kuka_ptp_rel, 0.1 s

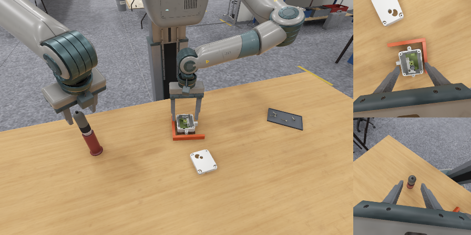R joints 99 53 -114 93 -81 102 8, 515 -457 216, -44 -24 -87, -50 86 1, 62. L joints 75 3 -106 100 72 -77 -94, 458 -93 45, 0 0 -100, -25 -97 0, 88. Torso joints 755. Base. Camera 994 -313 589, -69 23 -69, 32 95 0

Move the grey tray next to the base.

L: PTP_REL {A1 0.47, A2 0.05, A3 0.42, A4 0.50, A5 0.48, A6 -0.43, A7 0.22}
